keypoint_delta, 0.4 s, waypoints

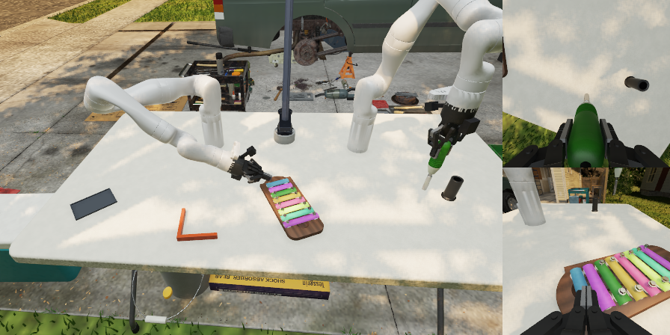R 29 729 857, 88 47 -1, -1 0 -100, 0. L 534 513 704, 0 100 0, 94 0 33, 36. Camera 790, -2 62 78, 100 3 0

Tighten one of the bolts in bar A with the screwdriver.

R499500499501499501502499501 L408506492489499496507499502
